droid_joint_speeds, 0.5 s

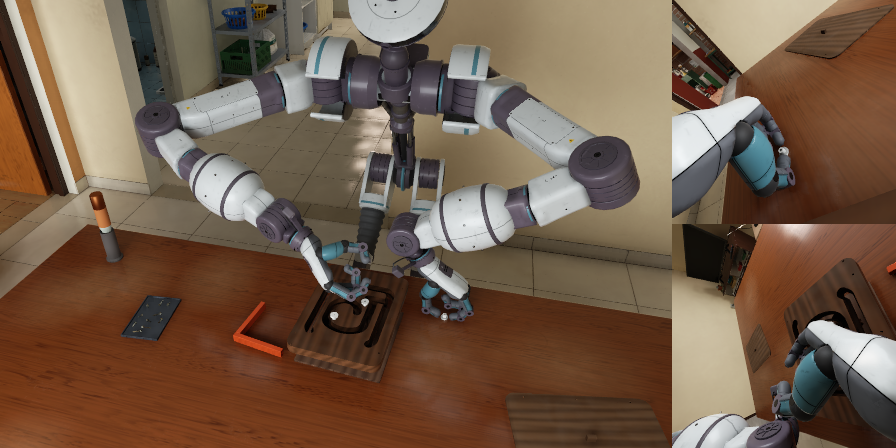R joints 108 55 -101 123 -94 12 -66, 599 46 191, -21 98 0, 70 15 -70, 16, tips 24 33 133, 25 84 136, 9 54 93. L joints 122 39 -125 128 -109 100 3, 501 220 -1, 0 0 -100, -1 -100 0, 9, tips 24 -37 133, 26 -78 135, 9 -54 92. Torso joints 399. Base. Camera 1539 244 971, -79 -24 -56, -27 96 -2

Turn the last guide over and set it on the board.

[0.00, 0.00, 0.00, 0.00, 0.00, 0.00, 0.00, 0.86, 0.000, 0.000, 0.000, 0.000, 0.000, 0.000, 0.000, 0.000, 0.000, 0.00, 0.00, 0.00, 0.00, 0.00, 0.00, 0.00, 0.97, 0.000, -0.007, -0.002, 0.001, 0.005, -0.001, 0.000, 0.001, -0.015, 0.000, 0.000, 0.000, 0.000]
